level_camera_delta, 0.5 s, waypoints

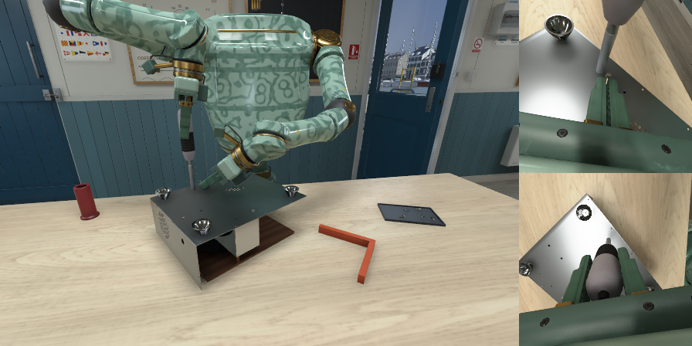R -179 109 575, -16 99 -5, -23 2 97, 31. L -140 244 574, -77 60 22, 28 1 96, 2. Base. Camera 364, 0 35 94, 100 1 0

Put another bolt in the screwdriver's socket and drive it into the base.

R504495498500500501490 L503517501499500496498 B500500500
